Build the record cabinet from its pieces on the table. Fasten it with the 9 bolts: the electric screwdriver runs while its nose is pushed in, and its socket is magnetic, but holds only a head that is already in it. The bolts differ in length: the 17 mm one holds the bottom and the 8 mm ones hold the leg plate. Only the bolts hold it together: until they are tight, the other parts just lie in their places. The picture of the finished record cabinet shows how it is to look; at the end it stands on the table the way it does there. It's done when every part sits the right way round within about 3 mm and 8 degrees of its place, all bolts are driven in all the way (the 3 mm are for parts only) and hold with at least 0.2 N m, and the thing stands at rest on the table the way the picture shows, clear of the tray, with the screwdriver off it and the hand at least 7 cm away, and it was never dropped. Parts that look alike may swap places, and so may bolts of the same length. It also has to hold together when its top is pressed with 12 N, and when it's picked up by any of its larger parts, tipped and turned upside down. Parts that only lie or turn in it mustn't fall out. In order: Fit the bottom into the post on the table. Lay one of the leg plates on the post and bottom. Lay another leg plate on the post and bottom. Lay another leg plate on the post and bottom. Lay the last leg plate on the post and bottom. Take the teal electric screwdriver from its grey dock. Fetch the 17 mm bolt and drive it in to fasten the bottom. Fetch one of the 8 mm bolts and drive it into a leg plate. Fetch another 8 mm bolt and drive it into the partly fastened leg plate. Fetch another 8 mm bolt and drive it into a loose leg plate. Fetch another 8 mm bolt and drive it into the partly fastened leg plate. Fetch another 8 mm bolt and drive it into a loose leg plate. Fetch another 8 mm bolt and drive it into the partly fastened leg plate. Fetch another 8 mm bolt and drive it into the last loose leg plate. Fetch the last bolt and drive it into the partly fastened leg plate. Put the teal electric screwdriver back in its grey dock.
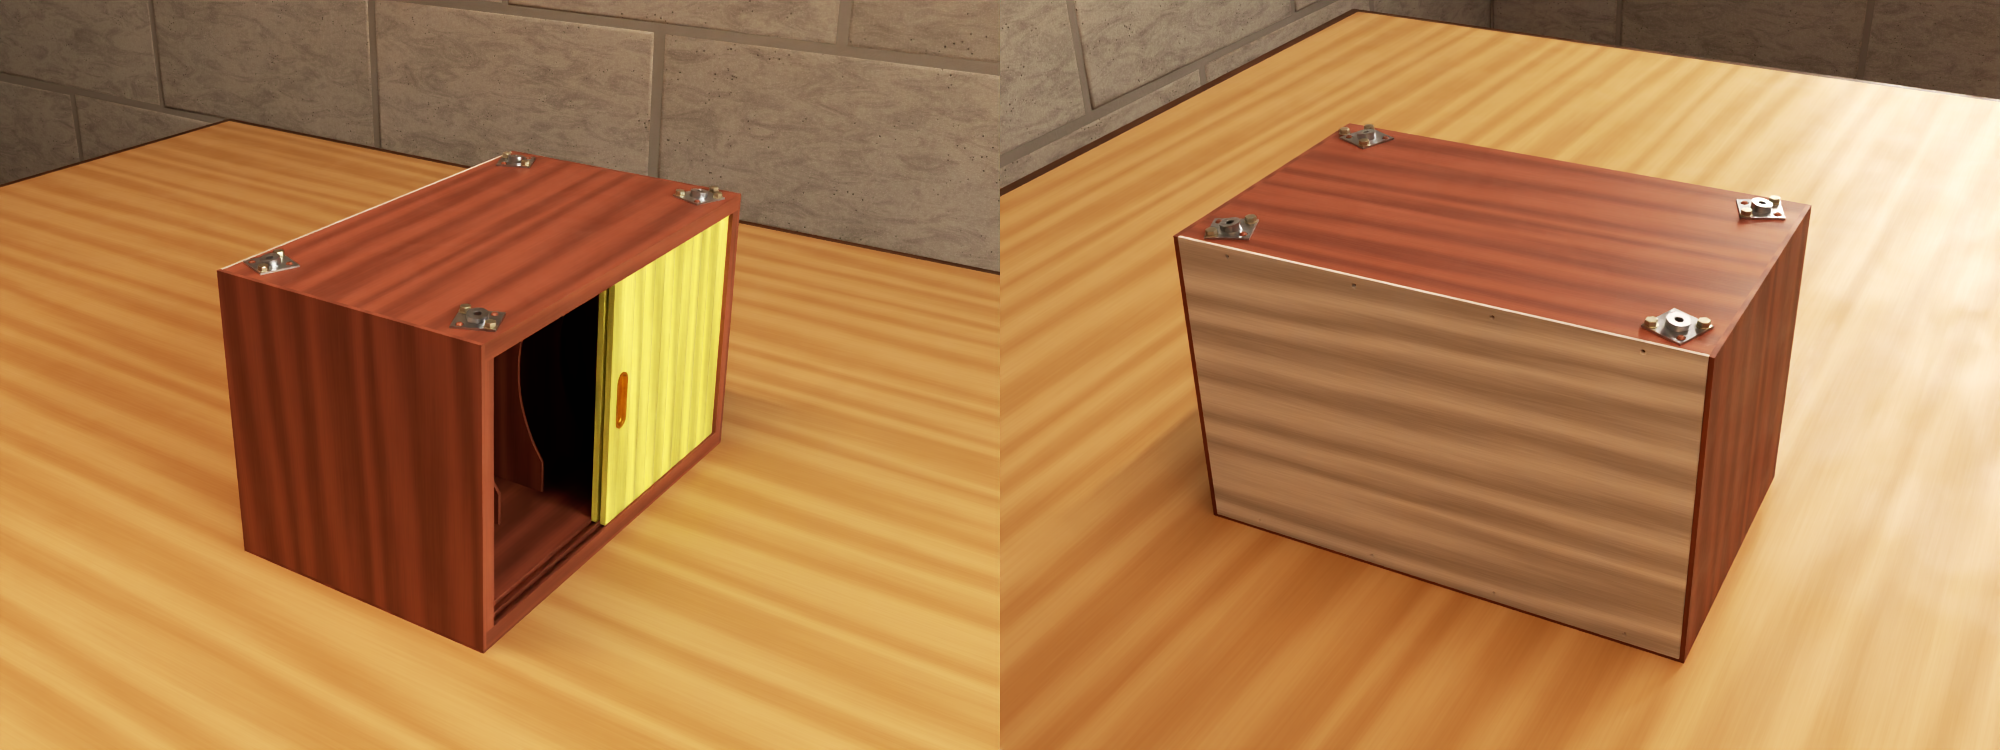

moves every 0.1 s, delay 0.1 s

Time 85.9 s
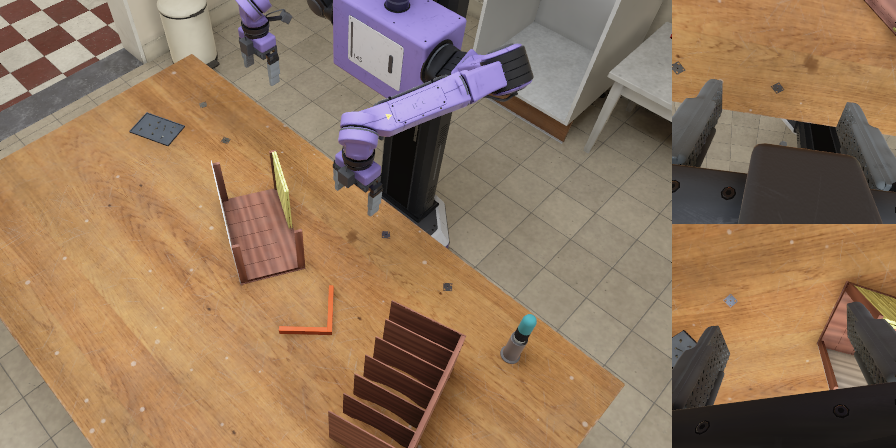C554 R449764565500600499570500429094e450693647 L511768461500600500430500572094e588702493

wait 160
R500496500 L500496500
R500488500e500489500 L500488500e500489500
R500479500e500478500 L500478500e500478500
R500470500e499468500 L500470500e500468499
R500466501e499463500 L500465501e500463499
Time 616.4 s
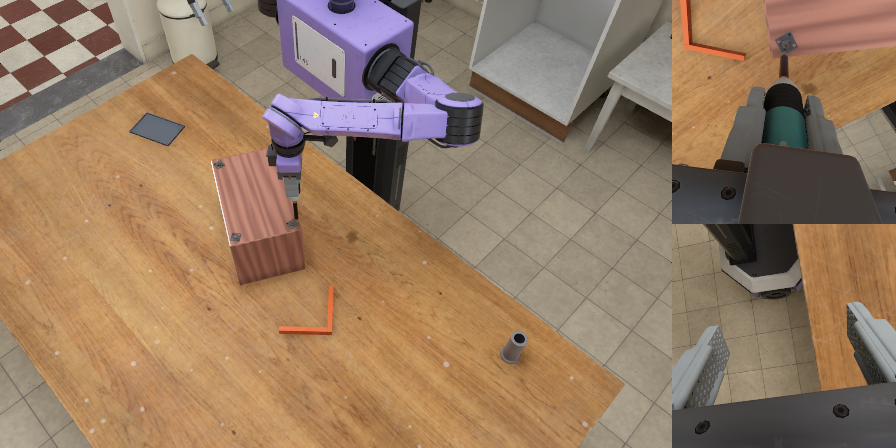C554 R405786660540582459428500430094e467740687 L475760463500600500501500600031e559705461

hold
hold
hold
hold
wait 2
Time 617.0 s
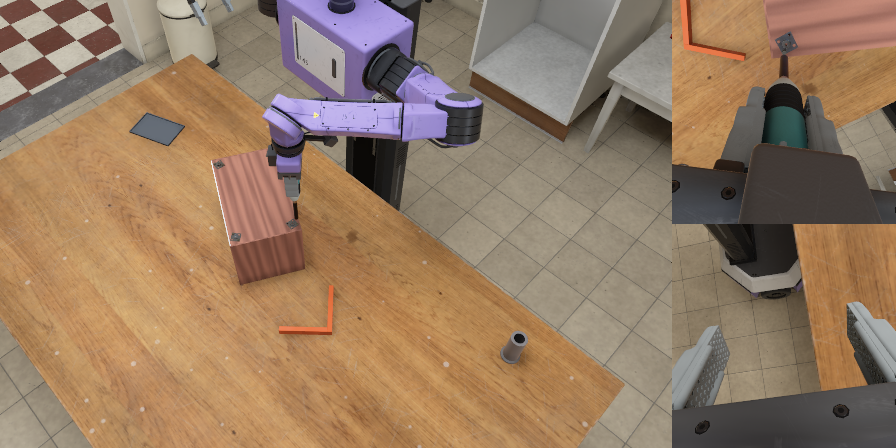C554 R405786660540582459428500430094e467740687 L475760463500600500501500600031e559705461

hold
hold
hold
hold
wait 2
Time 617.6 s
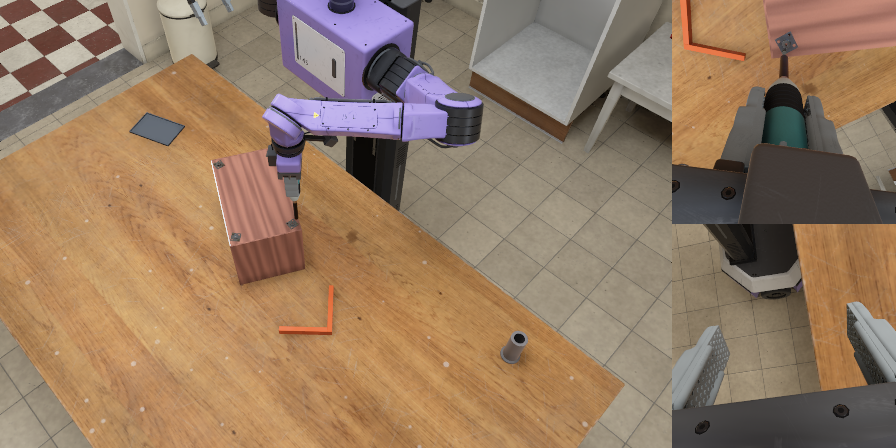C554 R405786660540582459428500430094e467740687 L475760463500600500501500600031e559705461

hold
hold
hold
hold
hold
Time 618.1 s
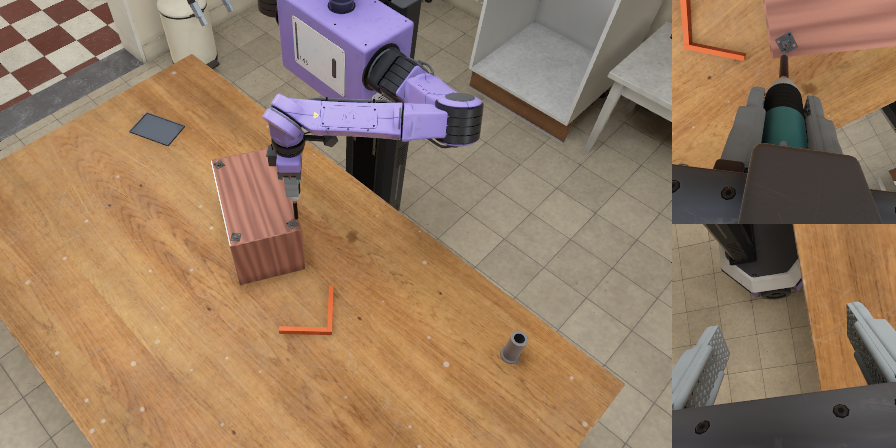C554 R405786660540582459428500430094e467740687 L475760463500600500501500600031e559705461

hold
hold
hold
hold
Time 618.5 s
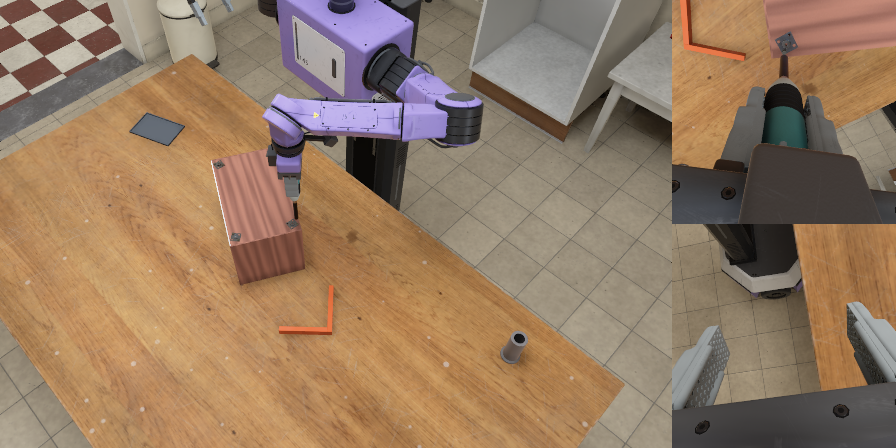C554 R405786660540582459428500430094e467740687 L475760463500600500501500600031e559705461

hold
hold
hold
hold
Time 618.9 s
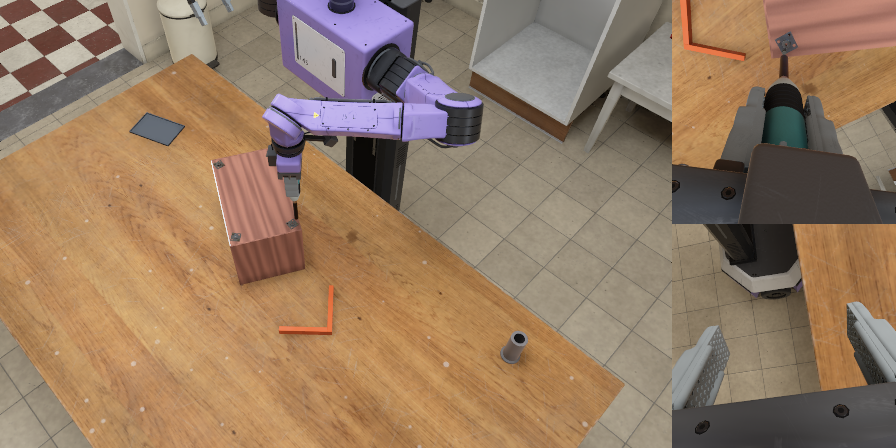C554 R405786660540582459428500430094e467740687 L475760463500600500501500600031e559705461

hold
hold
hold
hold
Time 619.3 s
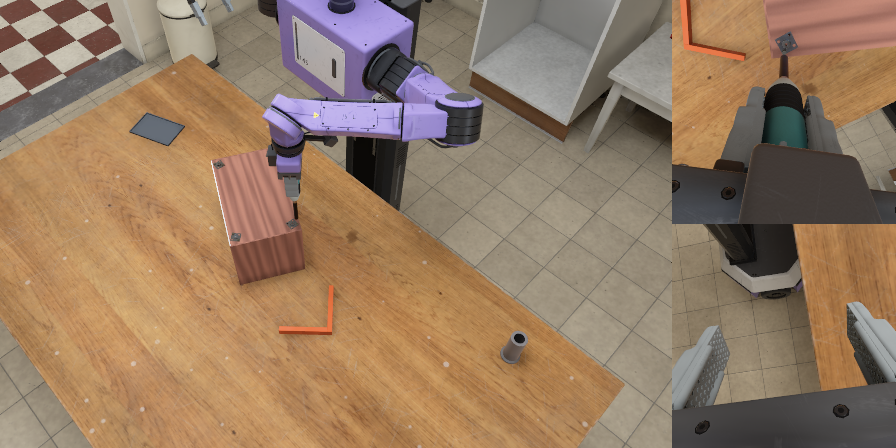C554 R405786660540582459428500430094e467740687 L475760463500600500501500600031e559705461

hold
hold
hold
hold
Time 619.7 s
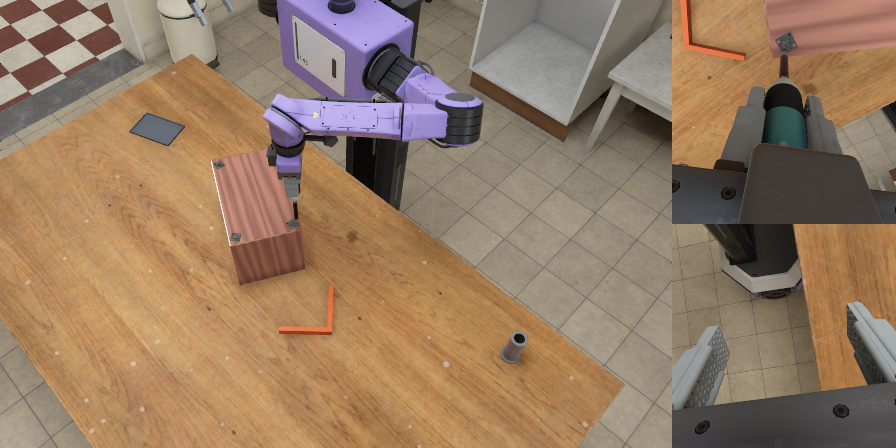C554 R405786660540582459428500430094e467740687 L475760463500600500501500600031e559705461

hold
hold
hold
hold
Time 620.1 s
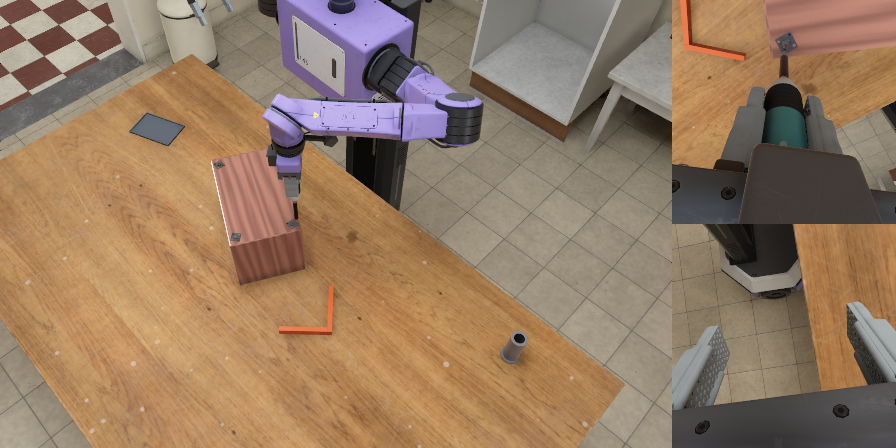C554 R405786660540582459428500430094e467740687 L475760463500600500501500600031e559705461

hold
hold
hold
hold
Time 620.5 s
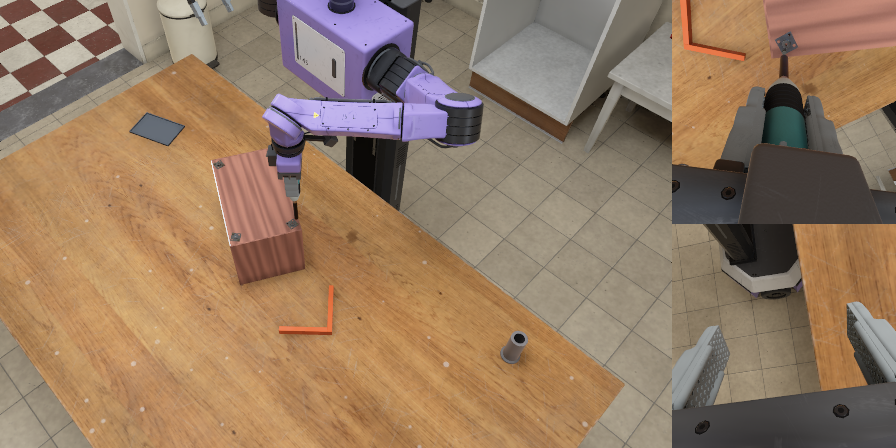C554 R405786660540582459428500430094e467740687 L475760463500600500501500600031e559705461

hold
hold
hold
hold
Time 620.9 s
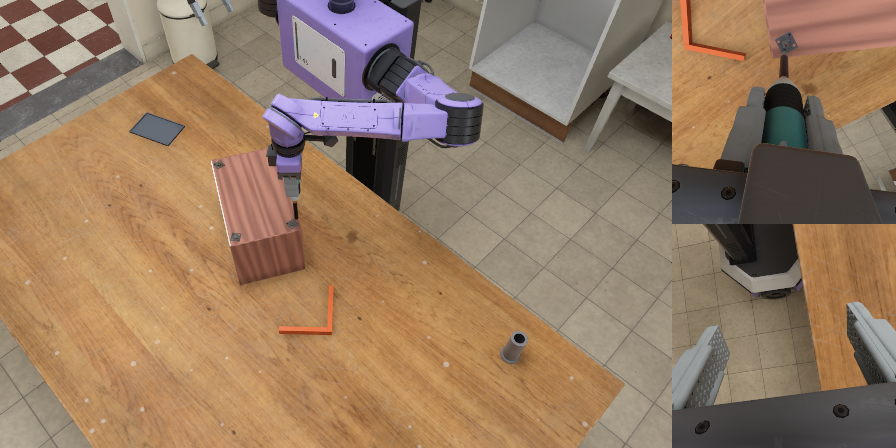C554 R405786660540582459428500430094e467740687 L475760463500600500501500600031e559705461

hold
hold
hold
hold
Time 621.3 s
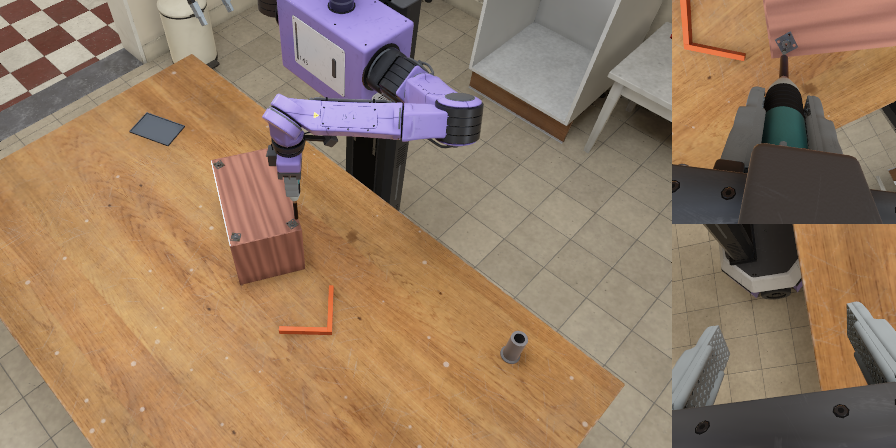C554 R405786660540582459428500430094e467740687 L475760463500600500501500600031e559705461

hold
hold
hold
hold
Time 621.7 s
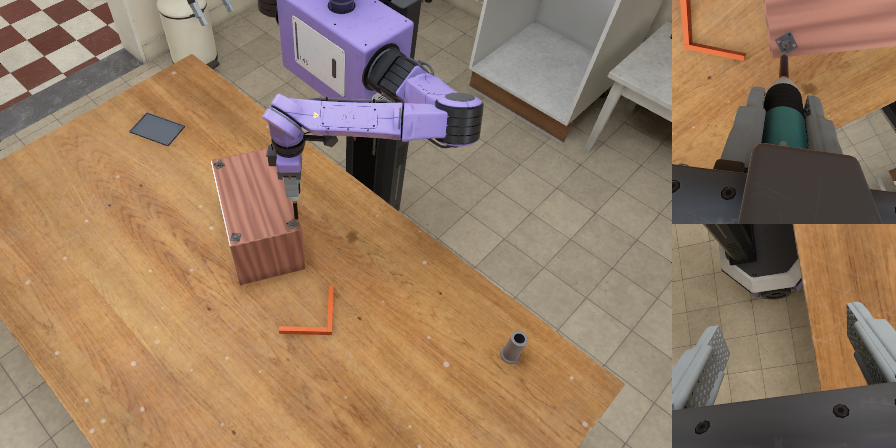C554 R405786660540582459428500430094e467740687 L475760463500600500501500600031e559705461

hold
hold
hold
hold
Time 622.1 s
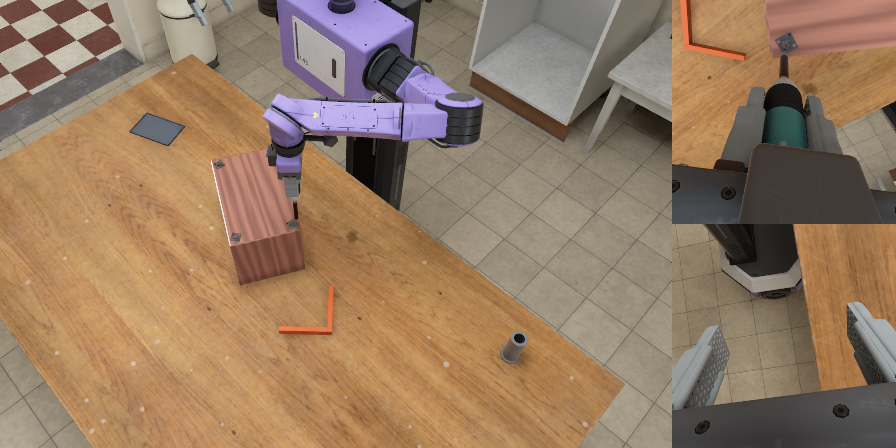C554 R405786660540582459428500430094e467740687 L475760463500600500501500600031e559705461

hold
hold
hold
hold
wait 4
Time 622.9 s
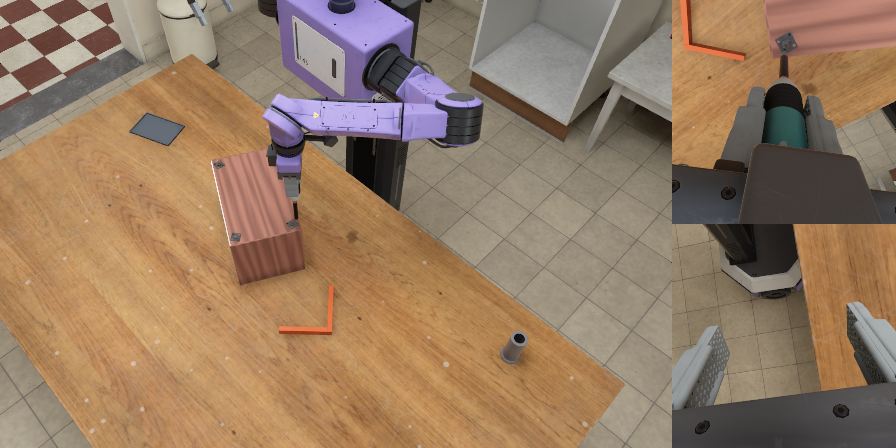C554 R405786660540582459428500430094e467740687 L475760463500600500501500600031e559705461

hold
hold
hold
hold
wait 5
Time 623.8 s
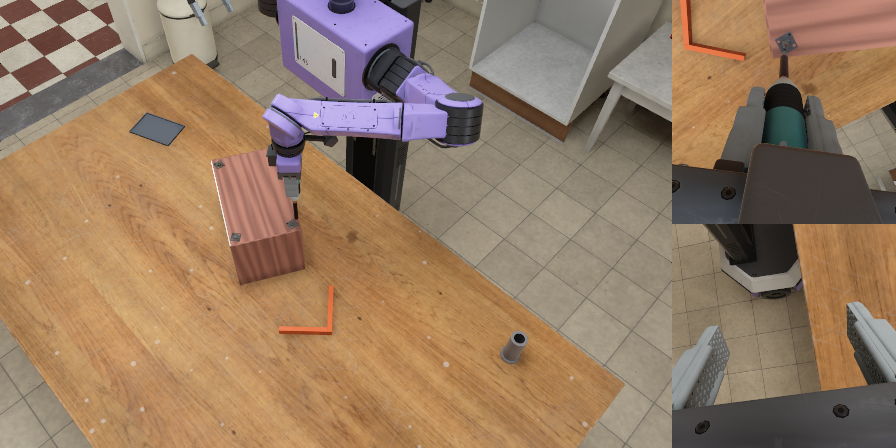C554 R405786660540582459428500430094e467740687 L475760463500600500501500600031e559705461

hold
hold
hold
hold
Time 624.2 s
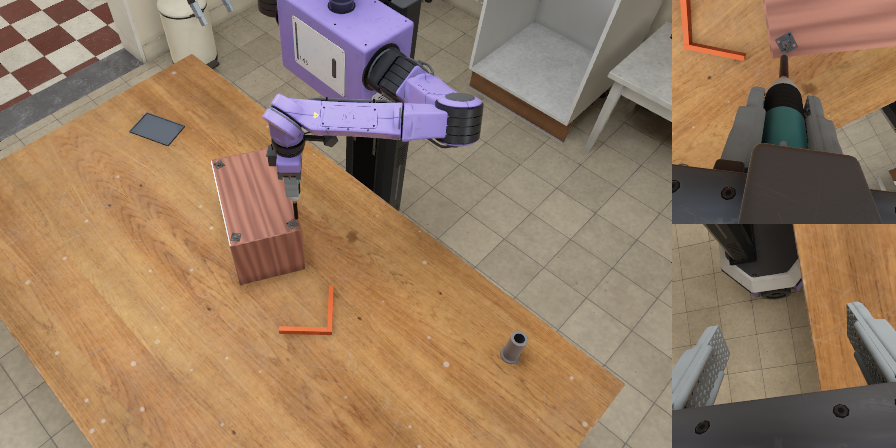C554 R405786660540582459428500430094e467740687 L475760463500600500501500600031e559705461

hold
hold
hold
hold
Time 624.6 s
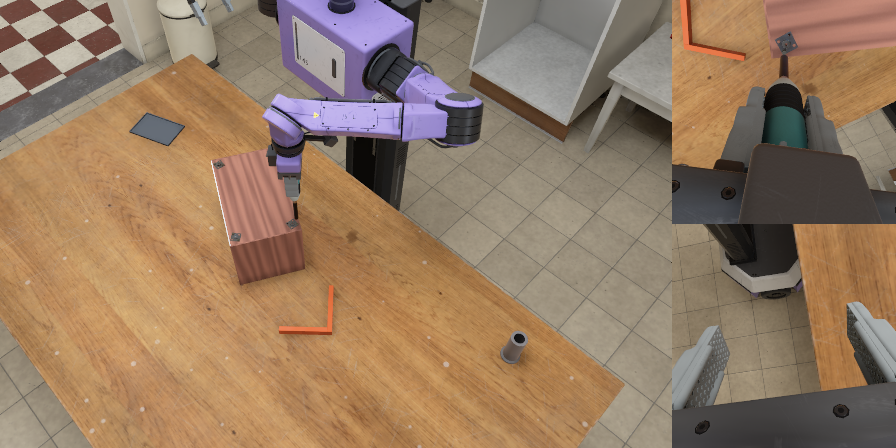C554 R405786660540582459428500430094e467740687 L475760463500600500501500600031e559705461

hold
hold
hold
hold
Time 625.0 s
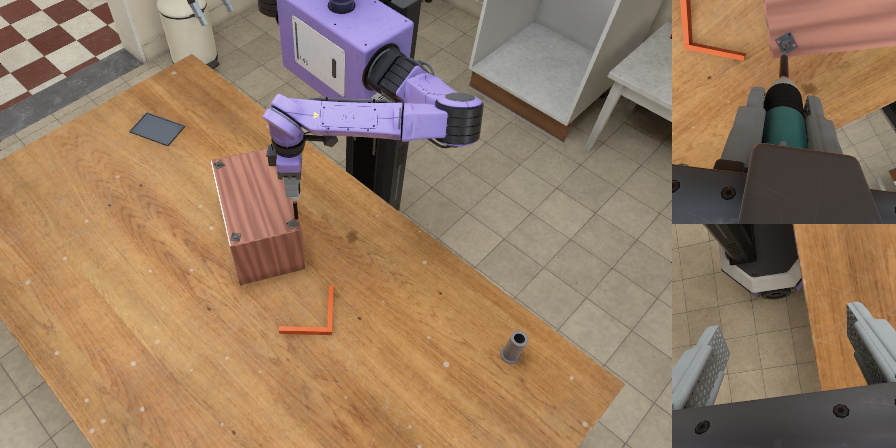C554 R405786660540582459428500430094e467740687 L475760463500600500501500600031e559705461

hold
hold
hold
hold
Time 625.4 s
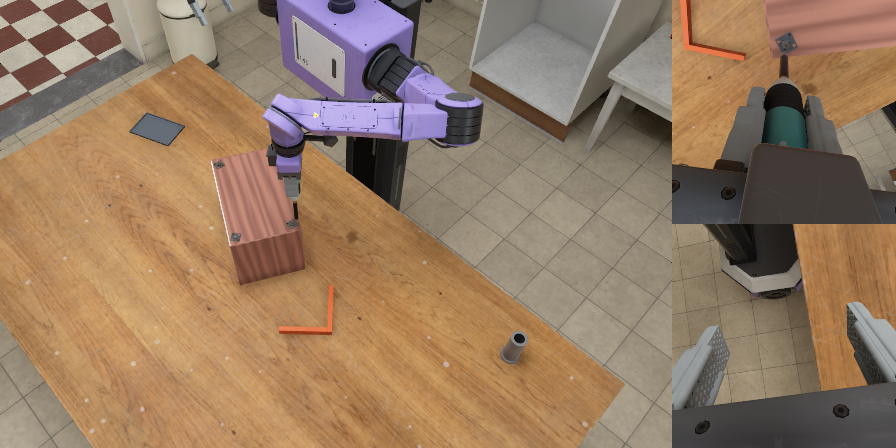C554 R405786660540582459428500430094e467740687 L475760463500600500501500600031e559705461

hold
hold
hold
hold
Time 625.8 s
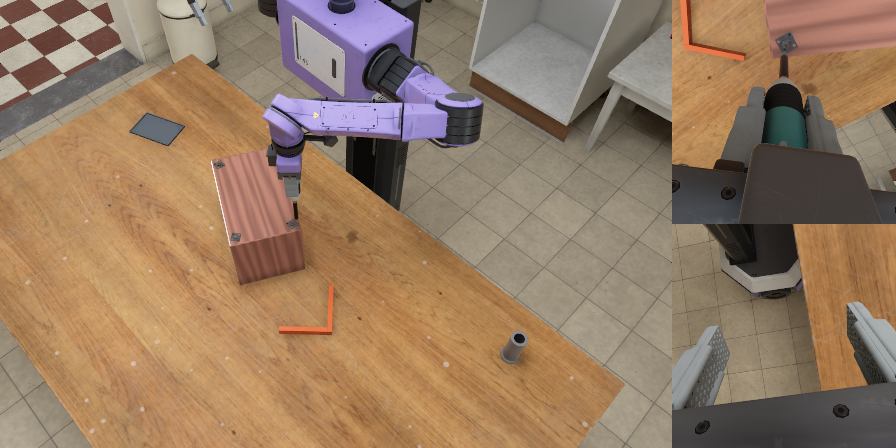C554 R405786660540582459428500430094e467740687 L475760463500600500501500600031e559705461

hold
hold
hold
hold
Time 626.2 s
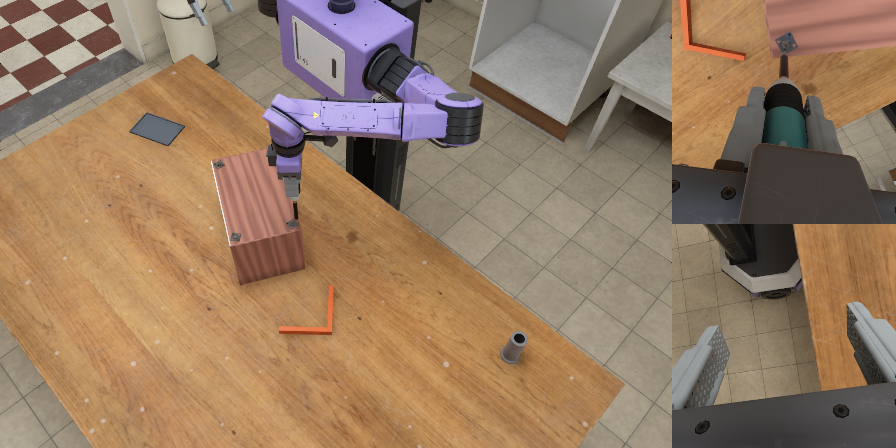C554 R405786660540582459428500430094e467740687 L475760463500600500501500600031e559705461

hold
hold
hold
hold
hold
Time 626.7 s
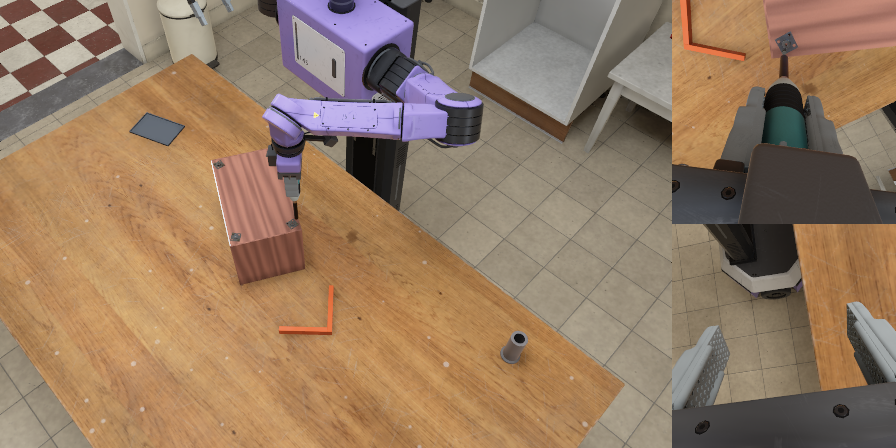C554 R405786660540582459428500430094e467740687 L475760463500600500501500600031e559705461

hold
hold
hold
hold
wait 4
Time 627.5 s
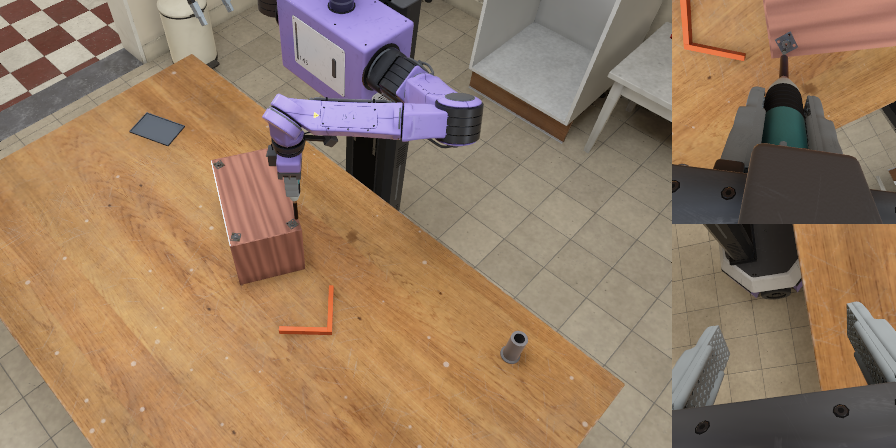C554 R405786660540582459428500430094e467740687 L475760463500600500501500600031e559705461

hold
hold
hold
hold
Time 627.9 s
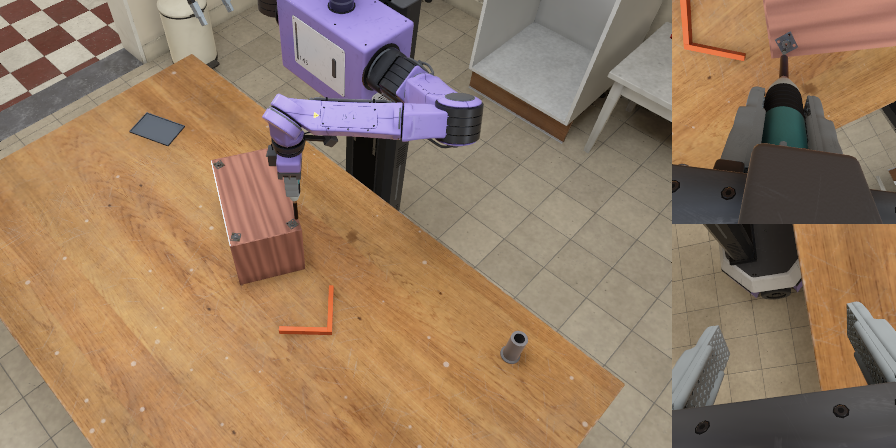C554 R405786660540582459428500430094e467740687 L475760463500600500501500600031e559705461

hold
hold
hold
hold
hold
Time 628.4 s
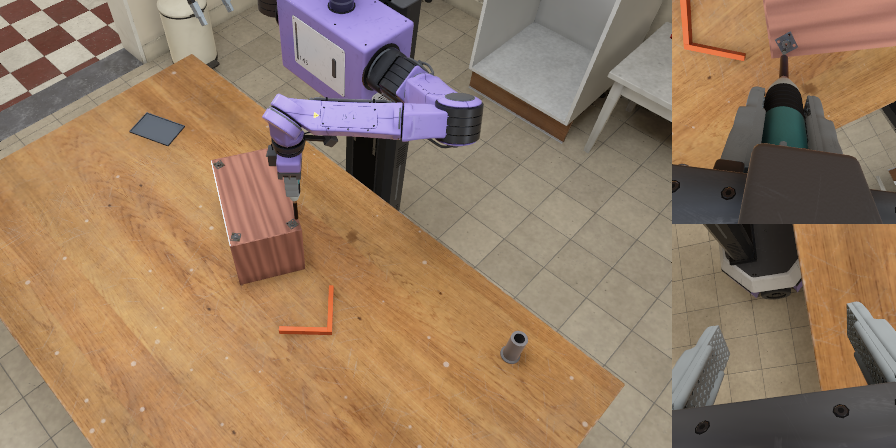C554 R405786660540582459428500430094e467740687 L475760463500600500501500600031e559705461

hold
hold
R500500500500500500460
R500500500500500500460
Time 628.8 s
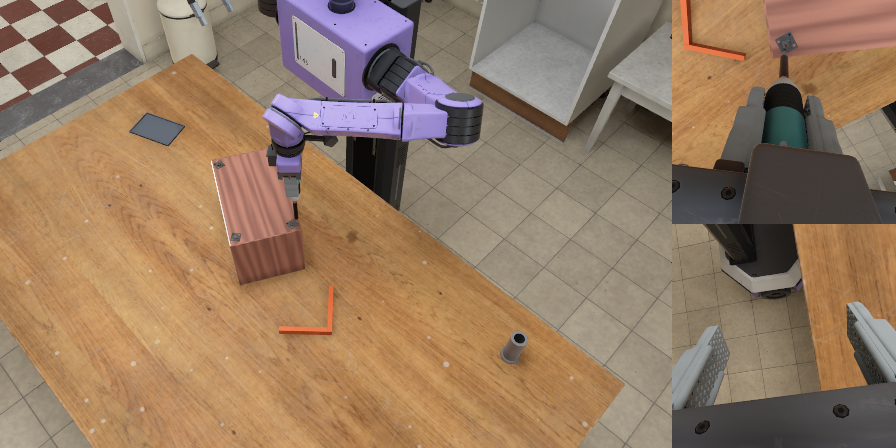C554 R405786660540582459428500430094e467740687 L475760463500600500501500600031e559705461

R500500500500499500460
R500500500500499500460
R500500501500500500467
hold
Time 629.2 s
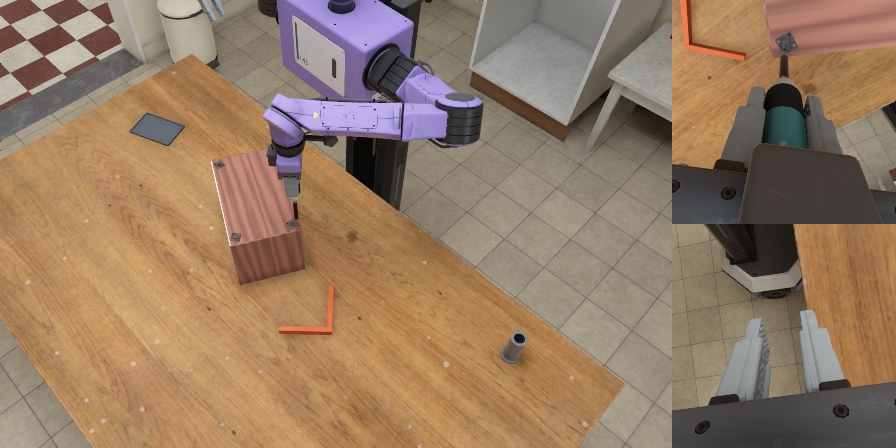C554 R405786659540582459429500430008e467739687 L475760463500600500501500600031e559705461

hold
hold
hold
hold
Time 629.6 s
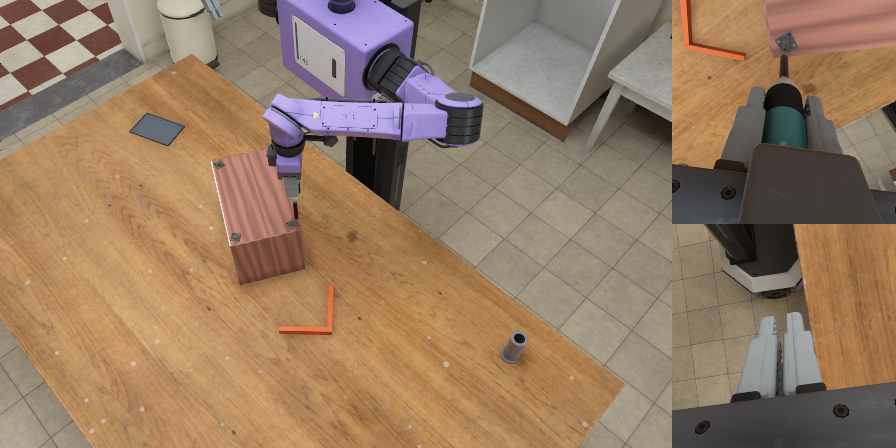C554 R405786660540582459429500430008e467739687 L475760463500600500501500600031e559705461

hold
hold
hold
hold
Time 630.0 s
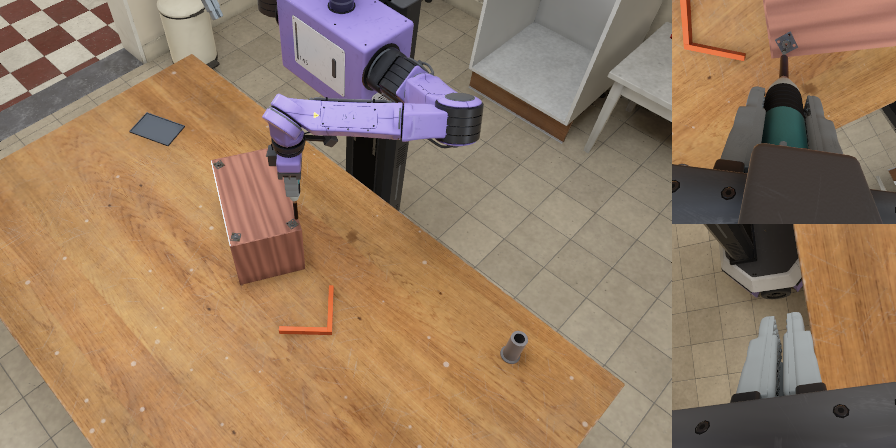C554 R405786660540582459429500430008e467739687 L475760463500600500501500600031e559705461

hold
hold
hold
hold
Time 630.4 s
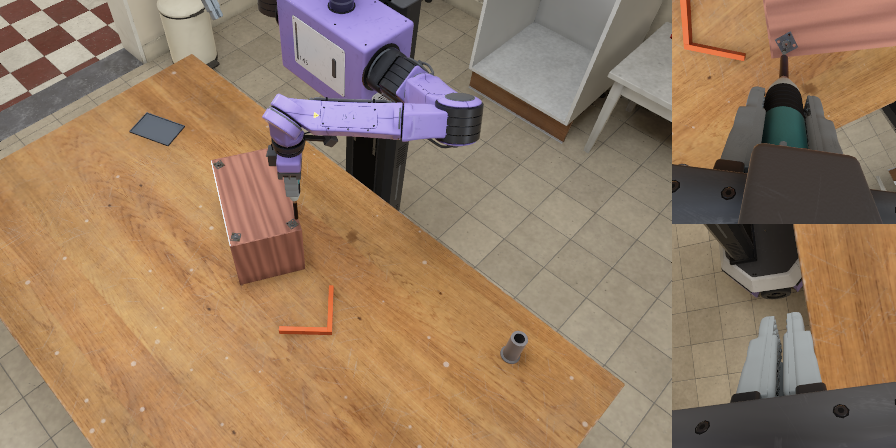C554 R405786660540582459429500430008e467739687 L475760463500600500501500600031e559705461

hold
R501500500499499500500
R502500499499497498500
R504499499497495496500e492487501
R508498499495491491500e484474501 Le500502499
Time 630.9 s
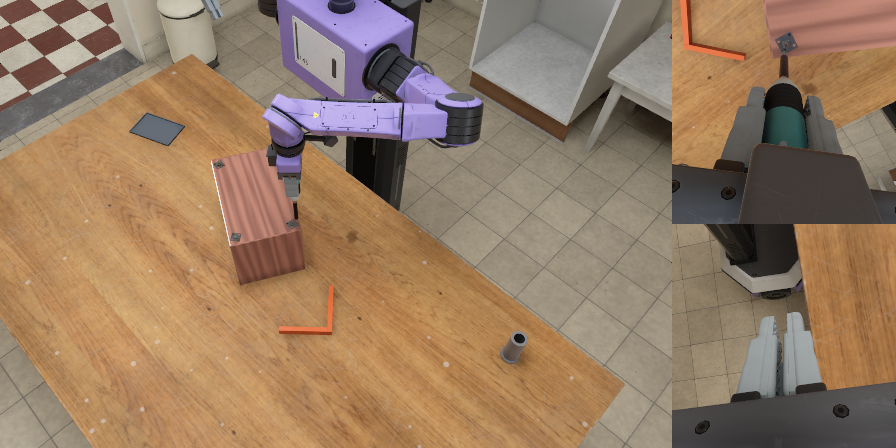C554 R406786660541582459429500429008e467739687 L475760463500600500501500600031e559705461

R512498499492487487500
R515498498490482484500e467461499
R516496498488481482500
R515495498487481482500e458460492
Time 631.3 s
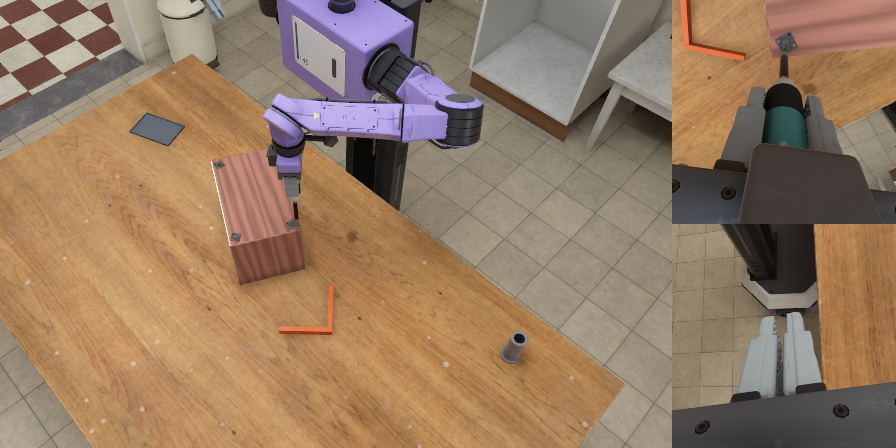C554 R409786659555573460439502421008e460730687 L475760463500600500501500600031e559706460

R514496499488484483500
R511496500490487487500
R507497500493491491500e477484493
R504498500496495495500
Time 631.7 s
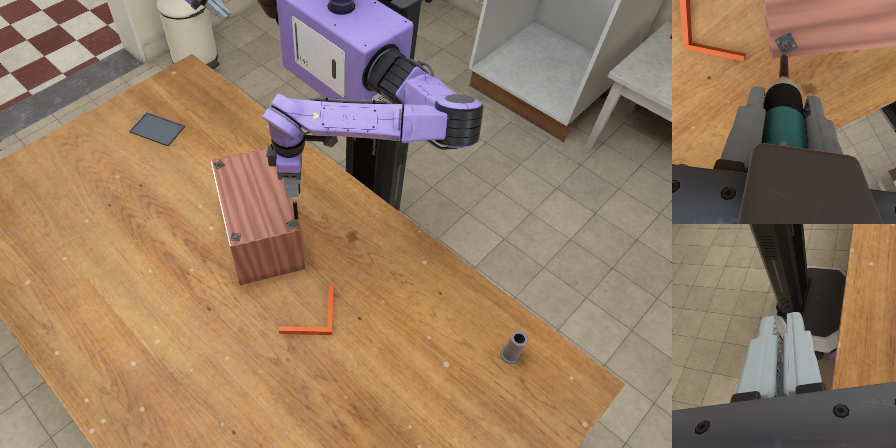C554 R413785659575555464456501410008e448720685 L475760463500600500501500600031e559706460

hold
R501500500
hold
hold
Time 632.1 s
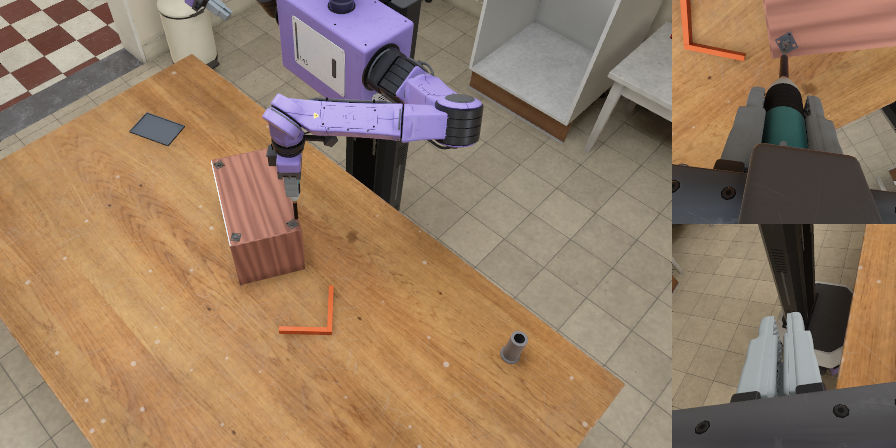C554 R414784659579550465460499408008e445717684 L475760463500600500501500600031e559706460

hold
hold
hold
hold
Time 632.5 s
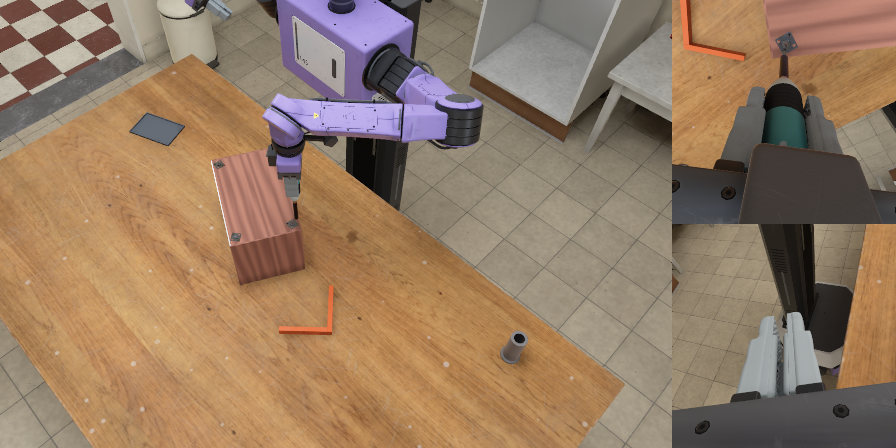C554 R414784659579550465460500408008e445717684 L475760463500600500501500600031e559706460

hold
hold
hold
hold
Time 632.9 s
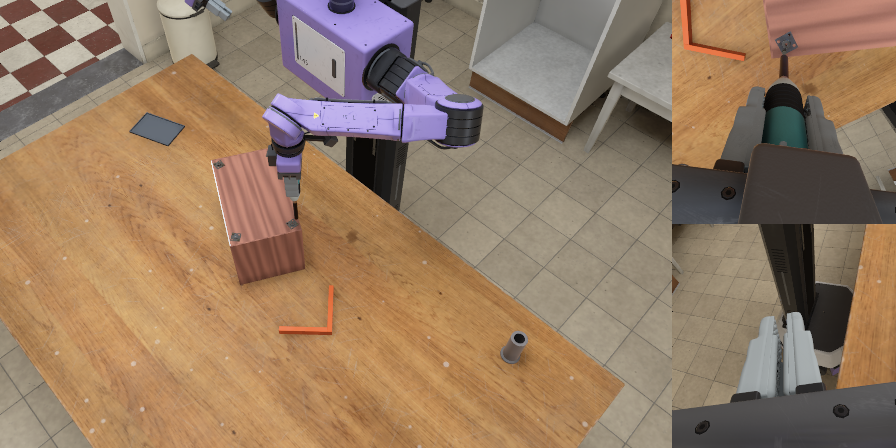C554 R414784659579550465460500408008e445717684 L475760463500600500501500600031e559706460

hold
hold
hold
hold
hold
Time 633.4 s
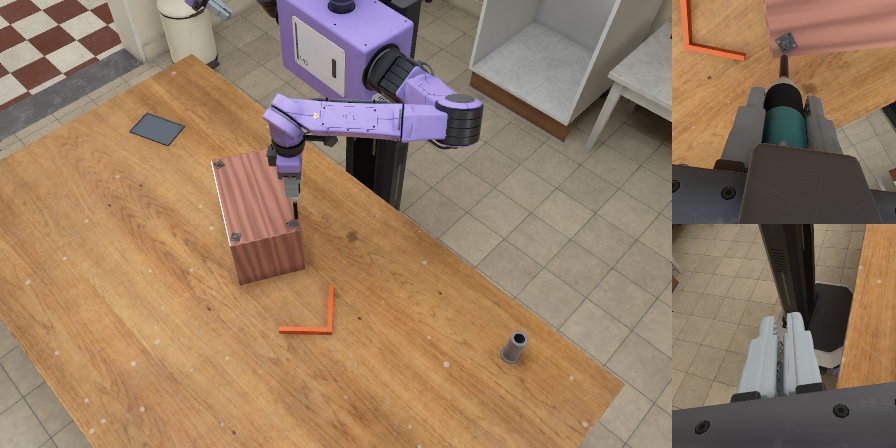C554 R414784659579550465460500408008e445717684 L475760463500600500501500600031e559706460

hold
hold
hold
hold
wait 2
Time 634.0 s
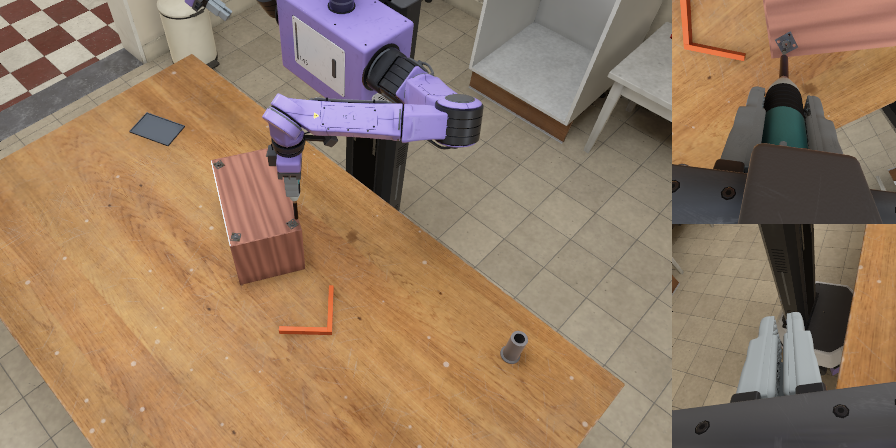C554 R414784659579550465460500408008e445717684 L475760463500600500501500600031e559706460

hold
hold
hold
hold
hold
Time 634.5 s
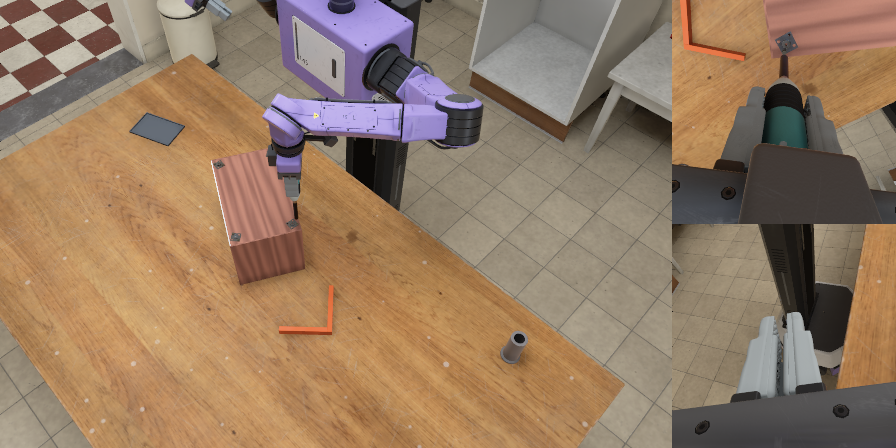C554 R414784659579550465460500408008e445717684 L475760463500600500501500600031e559706460

hold
hold
hold
hold
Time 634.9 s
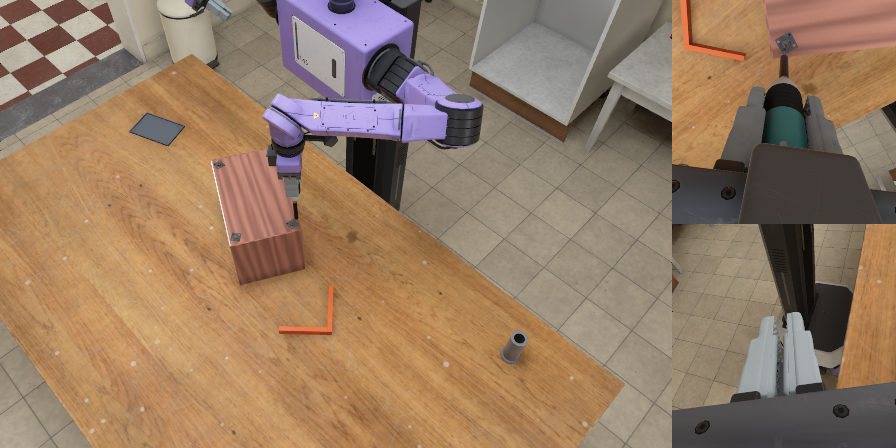C554 R414784659579550465460500408008e445717684 L475760463500600500501500600031e559706460

hold
hold
hold
hold
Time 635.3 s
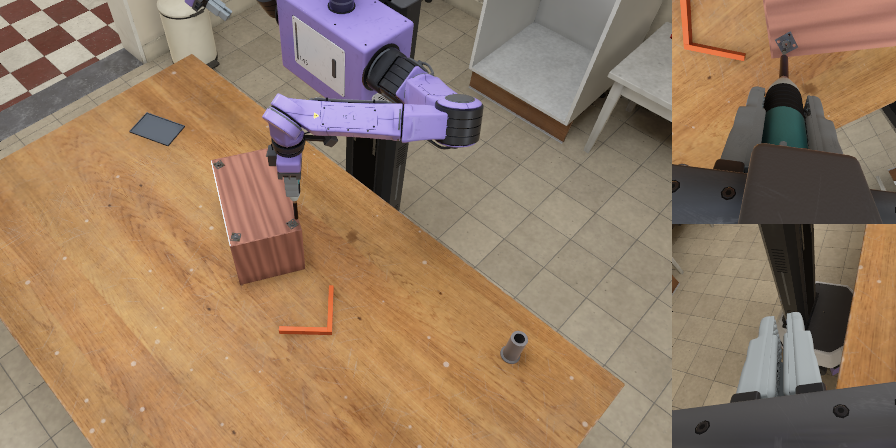C554 R414784659579550465460500408008e445717684 L475760463500600500501500600031e559706460

hold
hold
hold
hold
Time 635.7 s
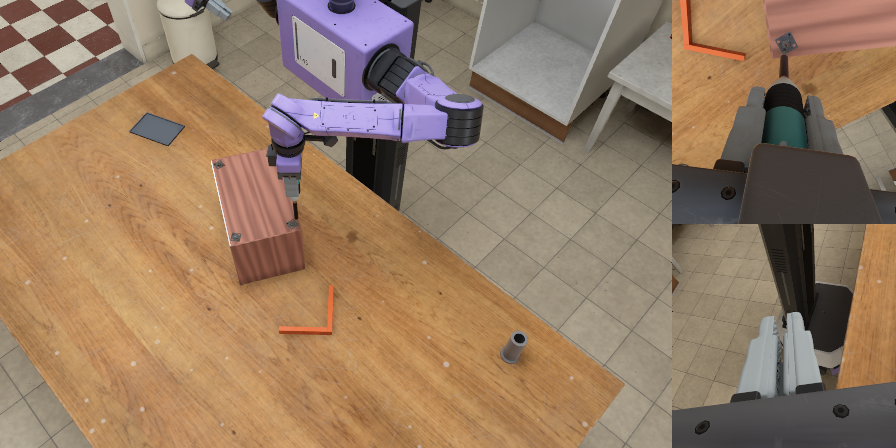C554 R414784659579550465460500408008e445717684 L475760463500600500501500600031e559706460

hold
hold
hold
hold
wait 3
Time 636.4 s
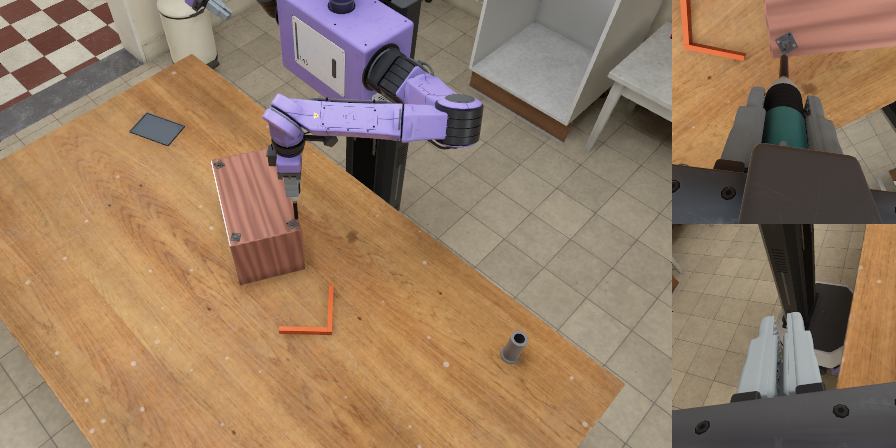C554 R414784659579550465460500408008e445717684 L475760463500600500501500600031e559706460

hold
hold
hold
hold
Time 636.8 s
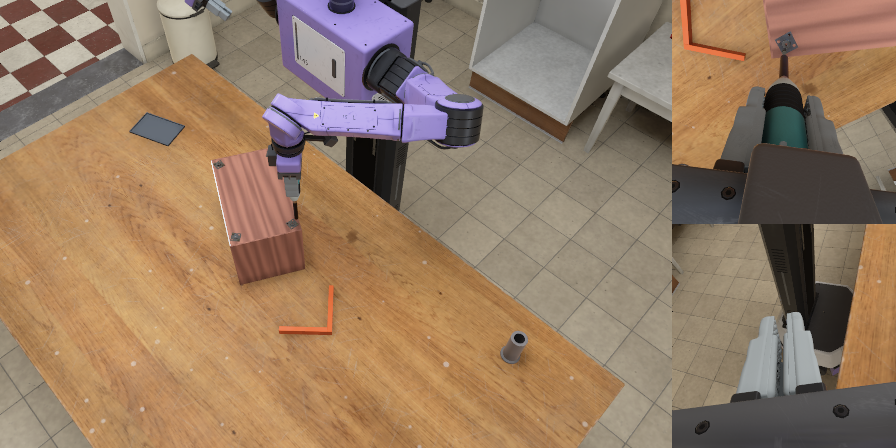C554 R414784659579550465460500408008e445717684 L475760463500600500501500600031e559706460

hold
hold
hold
hold
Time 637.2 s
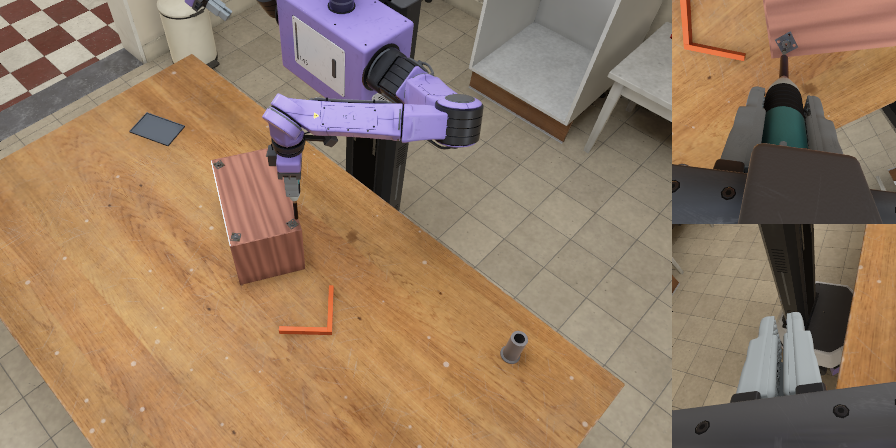C554 R414784659579550465460500408008e445717684 L475760463500600500501500600031e559706460

hold
hold
hold
hold
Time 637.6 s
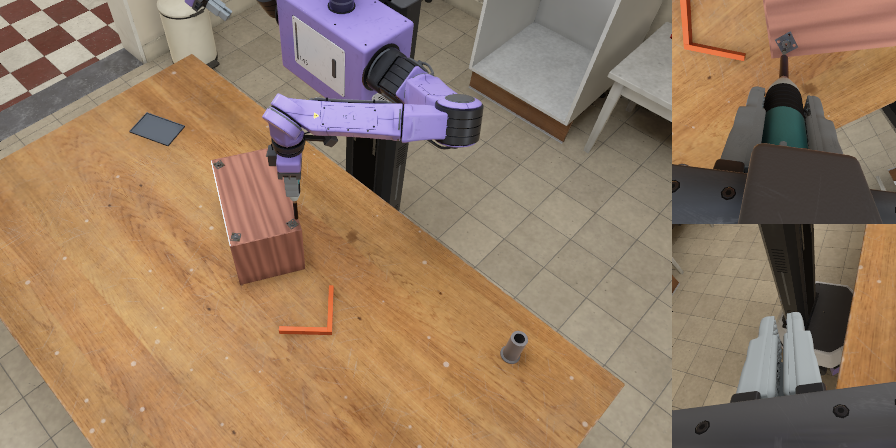C554 R414784659579550465460500408008e445717684 L475760463500600500501500600031e559706460

hold
hold
hold
hold
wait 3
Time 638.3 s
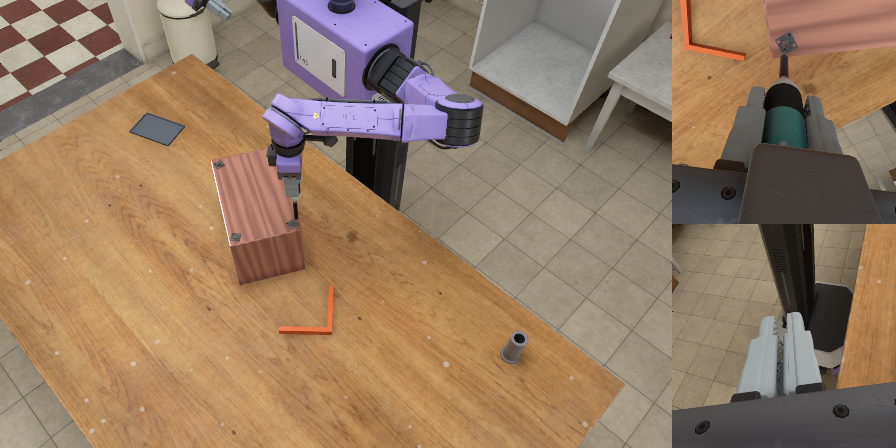C554 R414784659579550465460500408008e445717684 L475760463500600500501500600031e559706460

hold
hold
hold
hold
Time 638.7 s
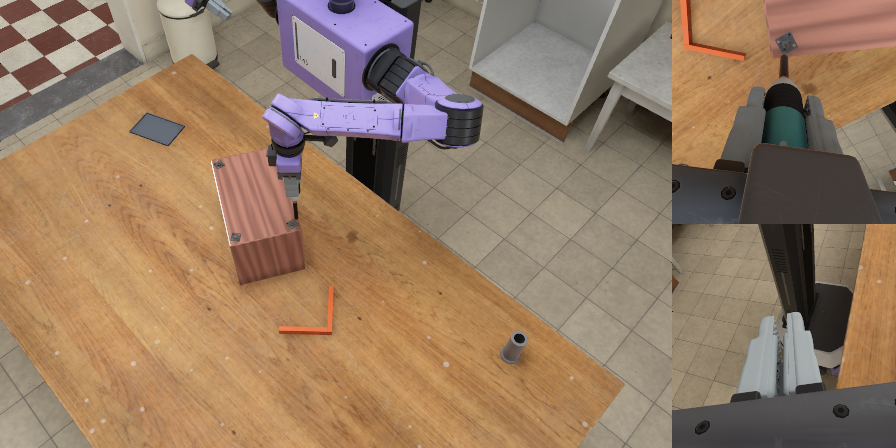C554 R414784659579550465460500408008e445717684 L475760463500600500501500600031e559706460

hold
hold
hold
hold
